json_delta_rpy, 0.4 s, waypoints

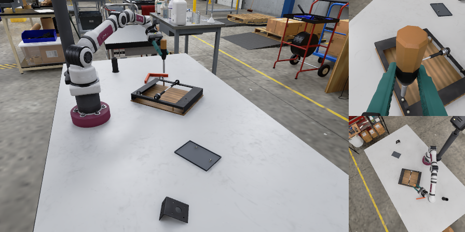R 421 227 206, 20 -81 -56, -97 -24 0, 30. Camera 53 -998 575, 29 81 -52, 94 -33 1

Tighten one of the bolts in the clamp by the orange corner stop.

{"arm": {"position": {"x": -16.8, "y": 18.5, "z": -9.5}, "rotation": {"roll": -2.8, "pitch": -1.9, "yaw": 0.1}, "grip": 0.02}}
